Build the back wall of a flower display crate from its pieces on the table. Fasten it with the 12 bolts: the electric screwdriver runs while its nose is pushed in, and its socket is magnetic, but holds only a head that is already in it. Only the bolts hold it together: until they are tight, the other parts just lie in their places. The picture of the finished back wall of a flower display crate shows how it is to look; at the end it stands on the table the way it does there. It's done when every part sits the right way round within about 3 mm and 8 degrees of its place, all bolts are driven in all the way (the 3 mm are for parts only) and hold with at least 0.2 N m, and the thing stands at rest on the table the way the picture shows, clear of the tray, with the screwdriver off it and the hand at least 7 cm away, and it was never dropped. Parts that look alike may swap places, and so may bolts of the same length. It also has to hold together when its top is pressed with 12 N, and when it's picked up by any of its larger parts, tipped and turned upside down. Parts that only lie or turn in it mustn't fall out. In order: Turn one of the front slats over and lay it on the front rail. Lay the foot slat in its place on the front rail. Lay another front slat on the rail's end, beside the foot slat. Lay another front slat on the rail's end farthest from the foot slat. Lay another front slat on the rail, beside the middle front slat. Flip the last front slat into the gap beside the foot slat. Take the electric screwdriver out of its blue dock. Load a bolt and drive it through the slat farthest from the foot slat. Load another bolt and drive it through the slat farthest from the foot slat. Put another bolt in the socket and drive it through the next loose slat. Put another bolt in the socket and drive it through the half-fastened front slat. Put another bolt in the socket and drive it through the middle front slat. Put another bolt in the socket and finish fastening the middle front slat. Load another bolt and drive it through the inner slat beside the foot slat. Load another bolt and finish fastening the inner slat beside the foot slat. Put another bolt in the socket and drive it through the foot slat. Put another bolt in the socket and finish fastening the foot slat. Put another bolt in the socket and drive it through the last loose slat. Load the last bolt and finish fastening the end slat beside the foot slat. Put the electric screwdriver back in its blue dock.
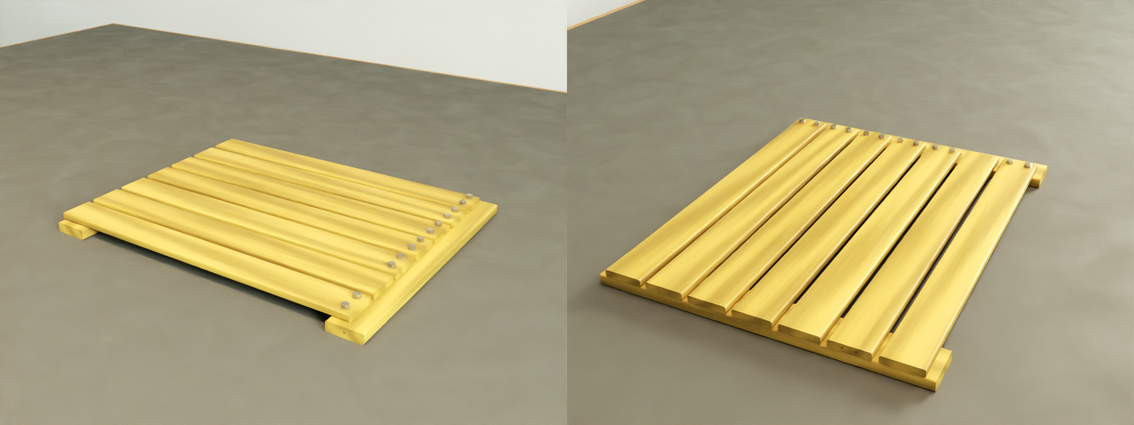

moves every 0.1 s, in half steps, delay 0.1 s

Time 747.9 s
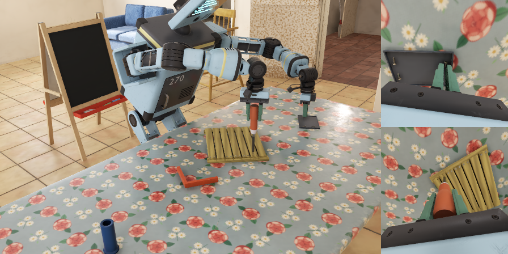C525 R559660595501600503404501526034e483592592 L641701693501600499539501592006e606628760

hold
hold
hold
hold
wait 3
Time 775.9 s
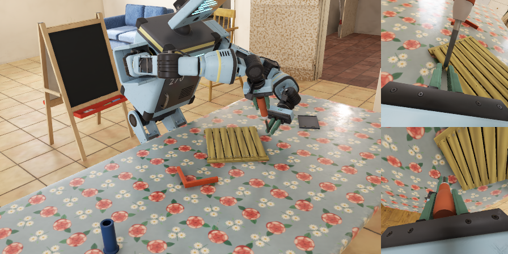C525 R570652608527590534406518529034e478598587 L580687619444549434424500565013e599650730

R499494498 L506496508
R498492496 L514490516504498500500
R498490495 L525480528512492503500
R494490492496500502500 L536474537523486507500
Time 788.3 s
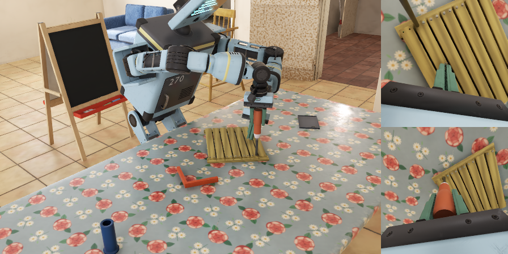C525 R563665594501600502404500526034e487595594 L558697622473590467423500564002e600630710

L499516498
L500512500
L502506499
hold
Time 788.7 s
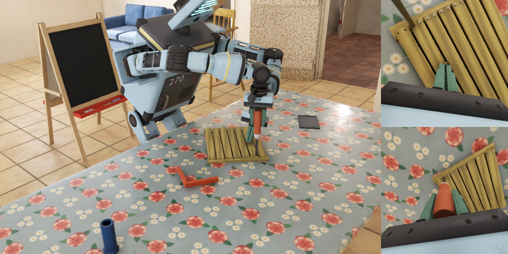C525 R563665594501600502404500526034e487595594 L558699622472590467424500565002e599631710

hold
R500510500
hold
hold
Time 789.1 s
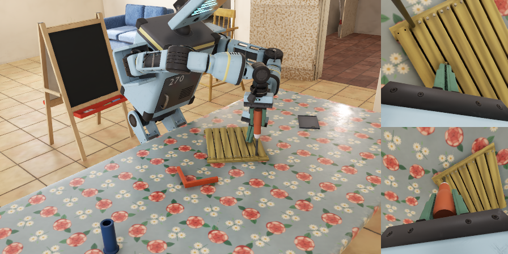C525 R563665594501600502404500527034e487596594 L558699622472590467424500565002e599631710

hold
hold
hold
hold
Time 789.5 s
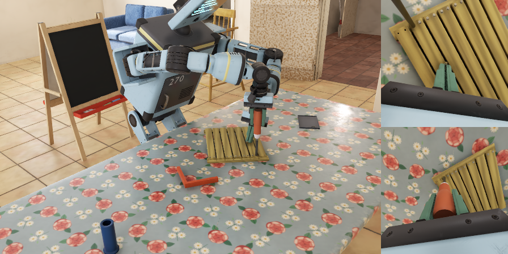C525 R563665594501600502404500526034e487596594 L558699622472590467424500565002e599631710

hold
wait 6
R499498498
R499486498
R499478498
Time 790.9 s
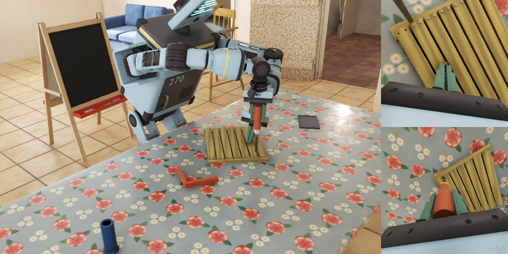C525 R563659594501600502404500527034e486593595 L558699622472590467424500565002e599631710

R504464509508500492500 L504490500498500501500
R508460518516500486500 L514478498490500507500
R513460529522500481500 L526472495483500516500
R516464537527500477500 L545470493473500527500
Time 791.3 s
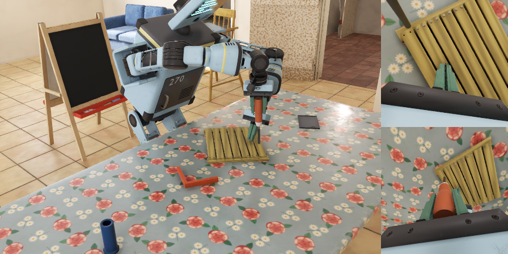C525 R564652597508599511404505527034e484591593 L560696622469588463424501565002e600631712

R519470542531500476500 L561468490461500535500
R516480537527500477500 L568468492457500536500
R514488527521500482500 L567472493458500534500
R509496516513500490500 L550480493466500526500
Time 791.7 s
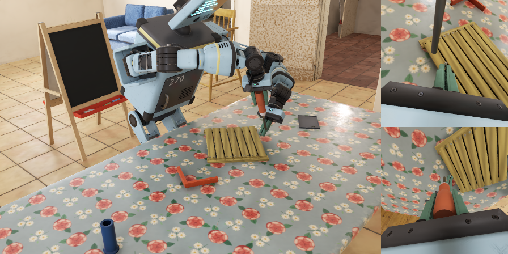C525 R568646605525592530406516529034e478593588 L573689620450564442424499565002e603640726

R504500509507500495500 L533488496477498517500
L516492497489498509500
hold
R500500500
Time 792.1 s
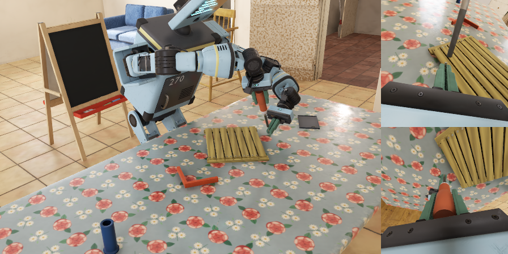C525 R569646607528590534406518530034e477595587 L580687619444549433423500564002e600648731

hold
hold
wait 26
R500500500
R499506498
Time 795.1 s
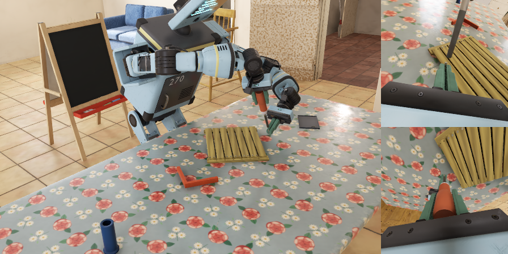C525 R569646607528590533406518530034e477595587 L580687619444549433423500564002e600649731

R501512497
R502512499
R503508501
R501506502
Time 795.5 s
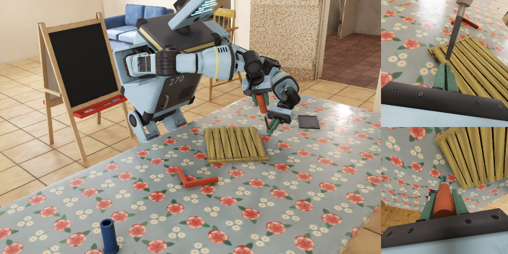C525 R569649607528590534406518530034e477596587 L580687619444549433423500564002e600649731

R501506502
R502506504
R502508505
R505512507
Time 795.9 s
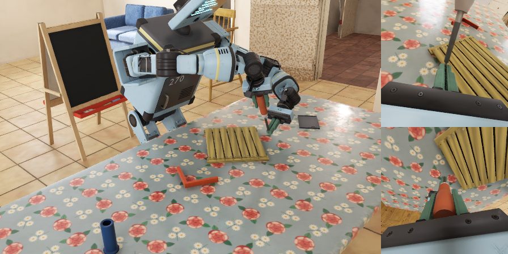C525 R570650607528590534406518530034e478597587 L580687619444549433423500564002e600649731

R505516507
R502512505 L499496498500500500509
R502508504
L497490497
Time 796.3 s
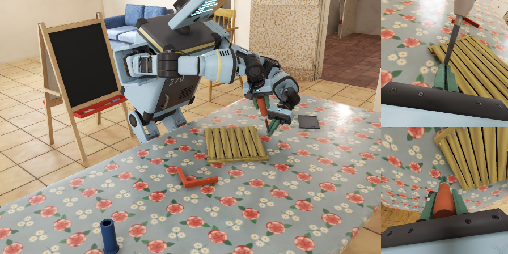C525 R570652608528590533406518530034e478598587 L580688620445551434423500564003e600648731

R503506501
hold
R500506500
R497500499
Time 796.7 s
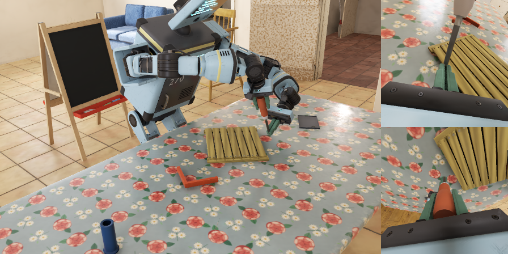C525 R570652608527590534406518529034e479598587 L580688620445551434423500564003e600648731

R497494499
R500496500500500500500
R500498500
hold
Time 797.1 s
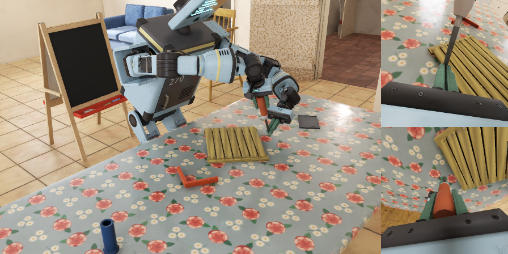C525 R570652607528590534406518530034e478598587 L580687619444550434423500564002e600648731

hold
hold
hold
hold
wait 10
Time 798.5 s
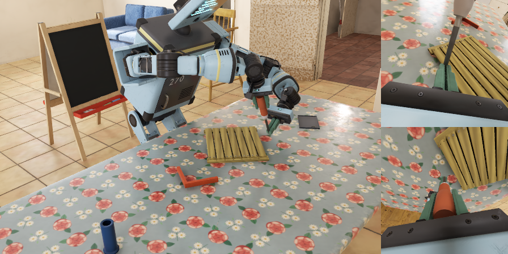C525 R570651607528590534406518530034e478598587 L580687619444550434423500564002e600648731

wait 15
L500500500498500501514
L500500500498500501510
hold
hold
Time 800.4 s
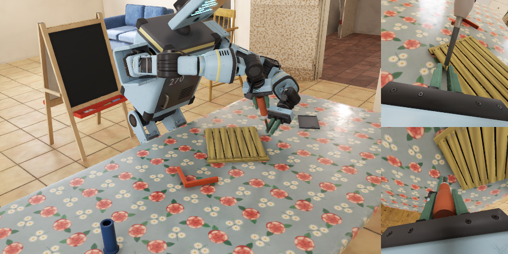C525 R570652607527590534406518529034e478598587 L580687619444549433423500564012e600649731

L501500502
L505496507
R499494498 L511490515503500501500
R498490496 L525482526510496502500
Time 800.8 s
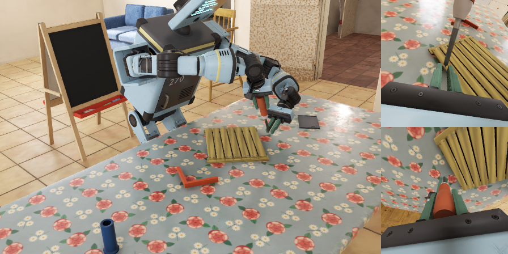C525 R570652607528590534406518529034e478598587 L580686620444549433423500564012e600648731

R497488493498500501500 L539476533520488506500
R494494487492500506500 L553472542536476513500
R495502478484500514500 L563474549551466517497e522428521
R498510470475500522500 L568478551561456519509
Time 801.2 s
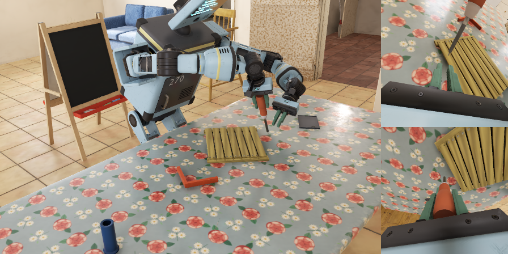C525 R569651604523593528405515528034e480595589 L592680629450562439415478548009e605637738

R497516464470500526500 L572486549563450518497
R495524465469500524500 L574496553564444516500
R495524469474500520500 L575500552563440514497
R497524477482500514500 L574508553559436511500
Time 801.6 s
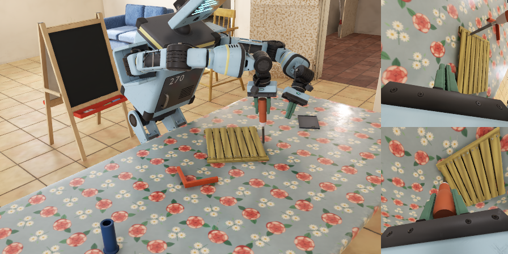C525 R568655598507599510404504526034e487593595 L606678639462579453410457502002e607627739

R498522486489500509500 L574516553555432506500
R499518494 L574524553553430501500
R500512500 L574532553549428498500
R500506500 L575540552545426493500e498480477
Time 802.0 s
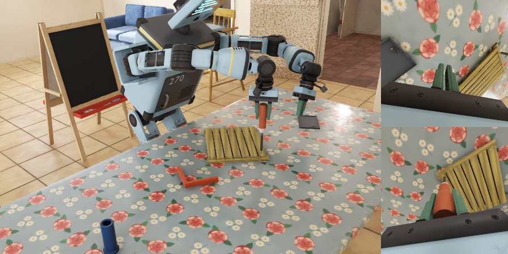C525 R568660595501600502404500526034e491595598 L624683651480595475431468435006e608618736

L574546553543426488500
L567548547536434487500
L555552541527444488500
L536548528517460490500
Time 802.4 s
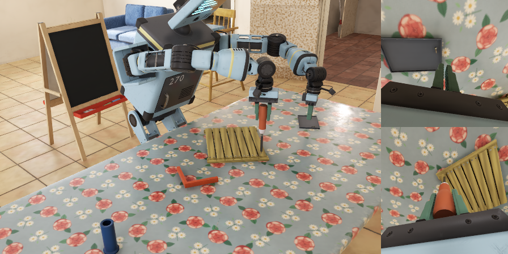C525 R568660595501600502404500526034e491595598 L639694661495600496470494405006e607618730

L520542515510478493500
L509530505505490498500
L503518501
L500508500
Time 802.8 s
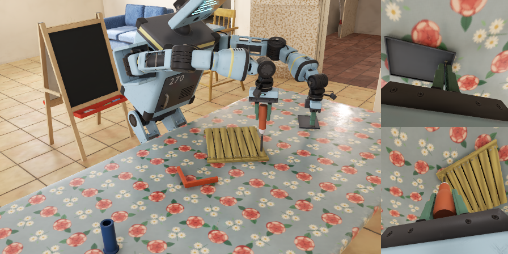C525 R568660595501600503404500526034e491595598 L642701663498600501481500402006e606621727

hold
hold
hold
hold
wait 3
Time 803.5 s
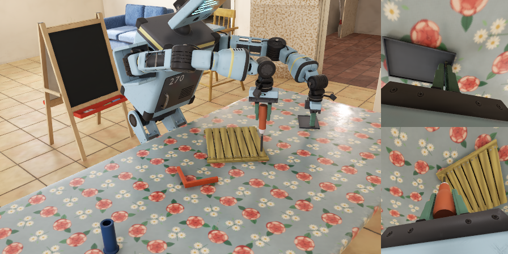C525 R568660595501600503404500526034e491595598 L642701663498600500481500402006e606622727

hold
hold
hold
hold
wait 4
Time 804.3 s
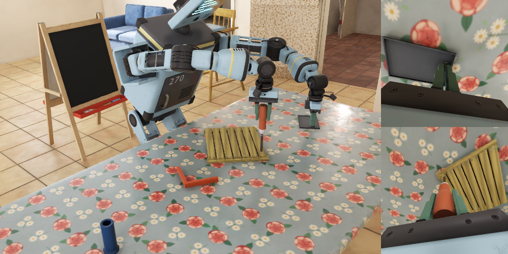C525 R568660595501600503404500526034e491595598 L642701663498600500481500402006e606622727

hold
hold
hold
hold
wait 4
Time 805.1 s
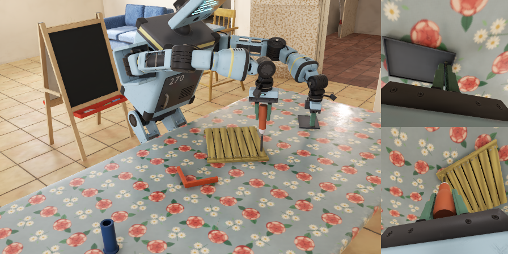C525 R568660595501600503404500526034e491595598 L642701663498600500481500402006e606622727

hold
hold
hold
hold
hold
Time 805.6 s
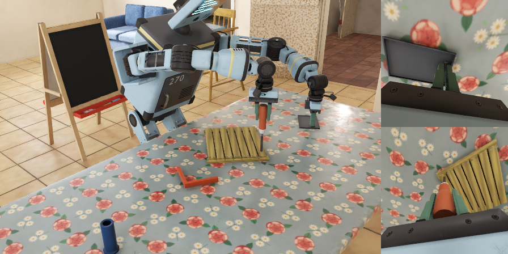C525 R568660595501600503404500526034e491595598 L642701663498600500481500402006e606622727

hold
hold
hold
hold
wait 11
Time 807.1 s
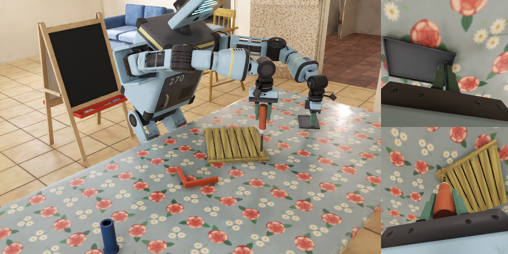C525 R568660595501600503404500526034e491595598 L642701663498600500481500402006e606622727

hold
hold
hold
hold
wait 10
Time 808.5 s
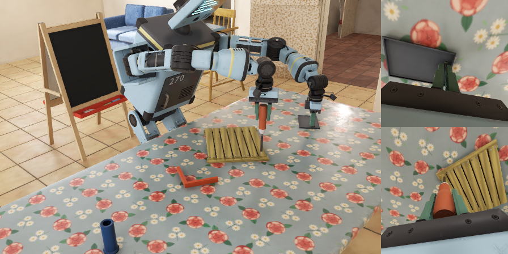C525 R568660595501600503404500526034e491595598 L642701663498600500481500402006e606622727

hold
hold
hold
hold
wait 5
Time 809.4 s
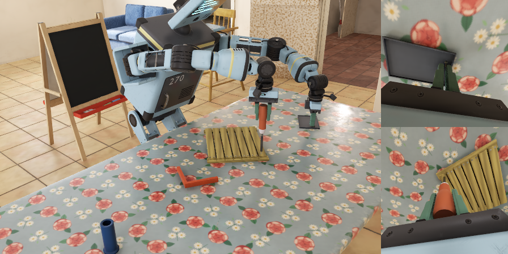C525 R568660595501600503404500526034e491595598 L642701663498600500481500402006e606622727

hold
hold
hold
hold
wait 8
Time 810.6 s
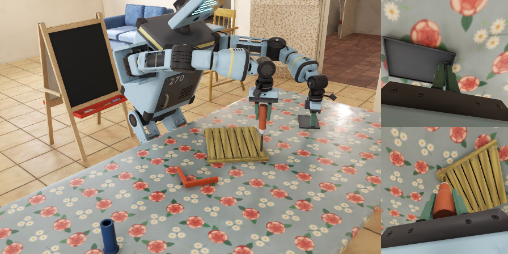C525 R568660595501600503404500526034e491595598 L642701663498600500481500402006e606622727

hold
hold
hold
hold
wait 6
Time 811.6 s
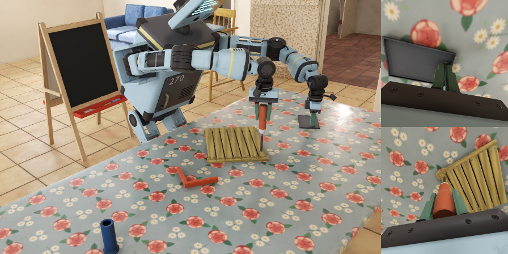C525 R568660595501600503404500526034e491595598 L642701663498600500481500402006e606622727

hold
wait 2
R499498498 L498494501
R498500495 L498486501
R498500495 L500470504501500502500
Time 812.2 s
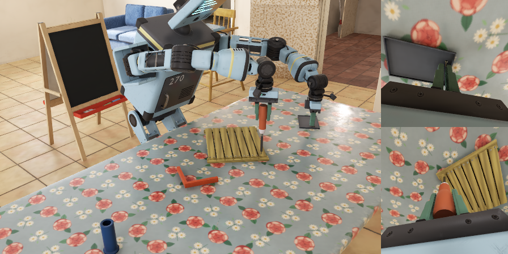C525 R568660595501600503404500526034e491595598 L642700663498600500481500402006e606621727

R498500496 L500454511502500504500
R499502498 L503440523503500512500
L505432537504500518500
R500504500 L506434543503500523500
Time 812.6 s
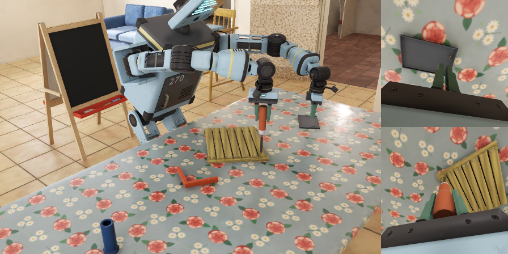C525 R568661594501600503404500526034e491596597 L643688668491600502481500402006e607616731

R500504500 L505438546504500524500
R500504500 L504450538504500520500
R500504500 L502464525504500514500
R500506500 L499482513501500508500
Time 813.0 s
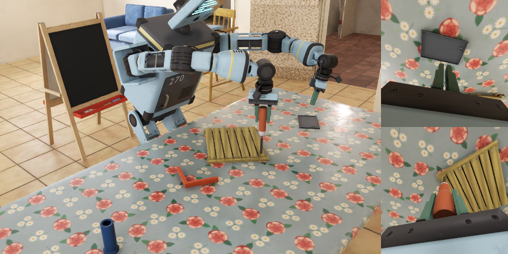C525 R568662594501600503404500526034e491597597 L644677676476597505481500402006e608613733

R500506500 L500494504
hold
L500500500
hold
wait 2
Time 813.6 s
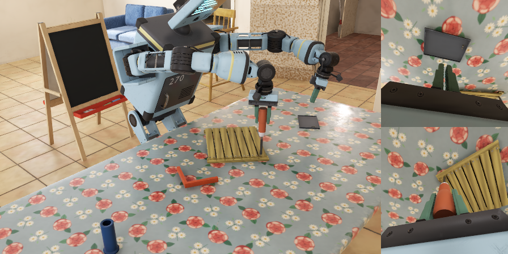C525 R568663594501600502404500526034e491597597 L643676677475597505481500402006e608613733

R500500500
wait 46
L499504498
L498514490500500496500
L497530479500500489500
L495550465496500482500
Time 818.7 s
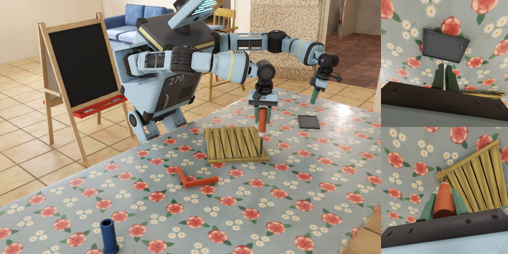C525 R568663594501600502404500526034e491597597 L643679675479598505481501402006e607614733

L493566455497498477500
L494572452496498476500
L495570459495498478500e496518480
L497558473495498485500
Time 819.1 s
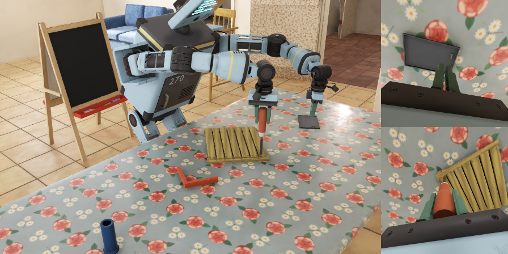C525 R568663594501600503404500526034e491597597 L642692666493600502482501402006e607617730

L499544483499500492500
L499530494
L499518498499500498500
hold
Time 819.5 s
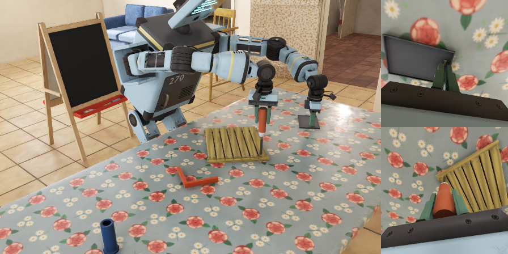C525 R568663594501600503404500526034e491597597 L641701663499600501482501402006e606621726

hold
hold
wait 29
L502502499
L503504501
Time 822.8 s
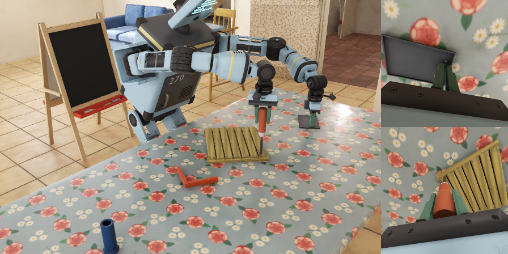C525 R568663594501600502404500526034e491597597 L642701663499600501482500402006e606621727

L501506502
L501506502
L500506500
L500504500
